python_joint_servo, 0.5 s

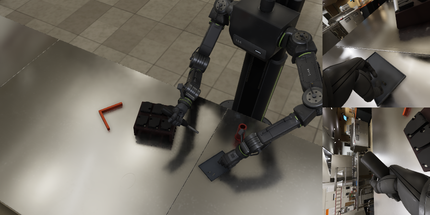R joints 37 -2 -32 77 -14 -31 164, 706 40 228, 67 67 30, 67 -39 -63, 0, tips 30 55 85, 17 30 59, 5 29 59, -7 25 56, -18 25 53. L joints 80 49 -109 75 104 -31 0, 582 257 22, -19 -16 -97, -92 38 12, 3, tips 15 -28 90, 15 -51 91, 5 -36 62, -8 -33 56, -18 -33 50. Torso joints 691. Base. Camera 1339 598 1326, -45 -46 -76, -71 71 0
right.servo_j([0.644, -0.037, -0.559, 1.338, -0.239, -0.533, 2.859])
right.gripper.move(0.000)
right.move_thumb(0.030, 0.055, 0.085)
right.move_index(0.017, 0.030, 0.059)
right.move_middle(0.005, 0.029, 0.059)
right.move_ring(-0.007, 0.025, 0.056)
right.move_little(-0.018, 0.025, 0.053)
left.servo_j([1.388, 0.857, -1.909, 1.316, 1.817, -0.541, -0.003])
left.gripper.move(0.003)
left.move_thumb(0.015, -0.028, 0.090)
left.move_index(0.015, -0.051, 0.091)
left.move_middle(0.005, -0.036, 0.062)
left.move_ring(-0.008, -0.033, 0.056)
left.move_little(-0.018, -0.033, 0.050)
torso.move(0.691)
base.move(0.000, 0.000, 0.000)

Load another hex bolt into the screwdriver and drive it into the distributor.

right.servo_j([0.646, -0.036, -0.561, 1.340, -0.234, -0.540, 2.857])
right.move_thumb(0.029, 0.058, 0.083)
right.move_index(0.018, 0.037, 0.046)
right.move_middle(0.005, 0.038, 0.049)
right.move_ring(-0.009, 0.037, 0.043)
right.move_little(-0.019, 0.034, 0.038)
left.servo_j([1.227, 0.804, -1.641, 1.108, 2.086, -0.791, -0.770])
left.move_index(0.015, -0.050, 0.091)
left.move_middle(0.005, -0.037, 0.062)
